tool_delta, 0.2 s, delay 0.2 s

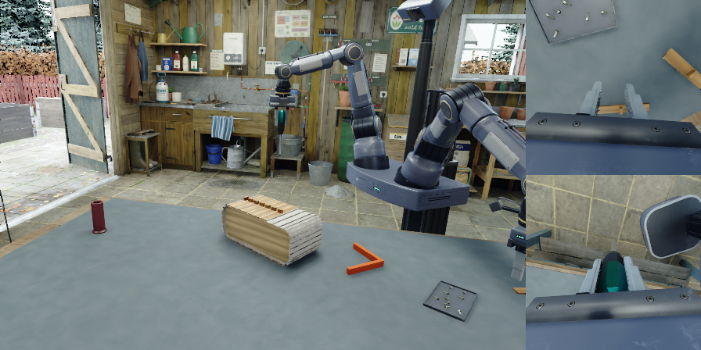R 89 230 1657, -1 100 0, 100 1 9, 31. L 637 451 788, 0 100 1, 85 0 52, 34. Base. Camera 567, 1 28 96, 100 -3 0

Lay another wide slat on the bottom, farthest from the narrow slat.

R500500499500500500469 L411524543501499485500
